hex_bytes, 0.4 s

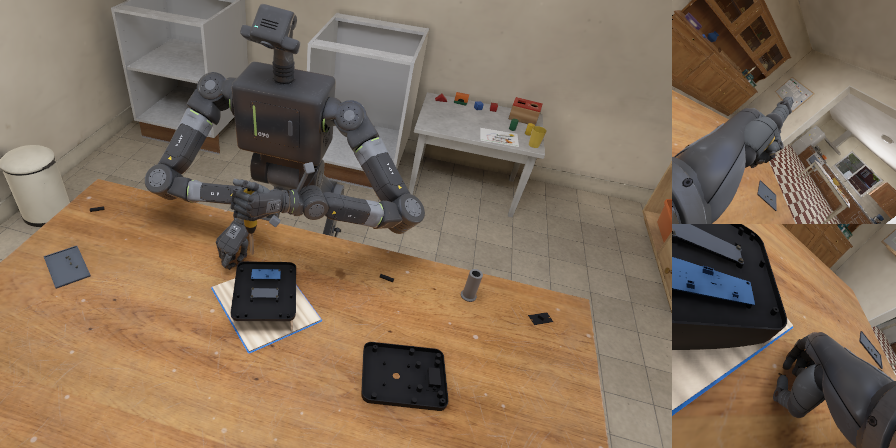R -230 1123 1109, 0 100 1, -59 1 -81, 3, tips 18 34 106, 18 60 108, 7 44 74, -10 41 65, -22 39 59. L -215 765 1023, -93 -11 34, 32 19 93, 0, tips 66 -95 80, 21 -37 70, 5 -33 67, -11 -36 71, -29 -44 73. Base. Camera 1126, 5 65 76, 100 -7 0

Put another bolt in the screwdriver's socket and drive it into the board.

80C80686B800800800F78800800800800800800800800800800800800800800800800800800800800800FFF800800800800800800800800800800800800800800800800800800
